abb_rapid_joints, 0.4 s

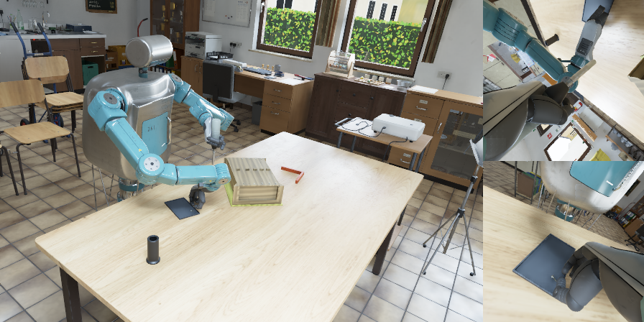R joints 59 16 -66 68 83 -103 -93, 409 -116 18, -8 -23 -97, -83 56 -6, 2, tips 17 34 107, 18 60 108, 6 43 74. L joints 65 22 -67 130 14 -78 -38, 496 -10 296, 96 8 -28, 0 96 27, 0, tips 36 -64 103, 19 -35 72, 6 -35 70. Torso joints 288. Base. Camera 1003 -1303 841, -30 87 -40, 93 36 10
T_ROB_R: MoveAbsJ [59.5,15.8,-66.3,67.7,83.1,-102.9,-93.0], vmax, fine, tool0;
T_ROB_R: g_MoveTo 2.5;
T_ROB_R: Set_thumb [17.5,34.1,106.7];
T_ROB_R: Set_index [18.3,59.9,107.9];
T_ROB_R: Set_middle [6.3,43.3,74.1];
T_ROB_L: MoveAbsJ [65.4,21.9,-66.8,130.3,13.5,-78.2,-37.7], vmax, fine, tool0;
T_ROB_L: g_MoveTo 0.0;
T_ROB_L: Set_thumb [35.6,-63.7,102.6];
T_ROB_L: Set_index [19.3,-34.8,71.8];
T_ROB_L: Set_middle [5.6,-34.9,70.1];
Set_torso [288.5];
Set_base [0.0,0.0,0.0];

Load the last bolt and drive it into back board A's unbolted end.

T_ROB_R: MoveAbsJ [59.4,15.9,-66.3,67.8,83.0,-102.9,-92.9], vmax, fine, tool0;
T_ROB_R: g_MoveTo 2.6;
T_ROB_R: Set_thumb [17.5,34.0,106.7];
T_ROB_R: Set_index [18.3,59.7,107.8];
T_ROB_R: Set_middle [6.3,43.4,74.2];
T_ROB_L: MoveAbsJ [66.4,17.7,-67.5,127.5,13.6,-78.6,-37.8], vmax, fine, tool0;
T_ROB_L: Set_thumb [32.2,-69.4,99.4];
T_ROB_L: Set_index [21.3,-44.4,56.5];
T_ROB_L: Set_middle [6.4,-43.0,54.4];
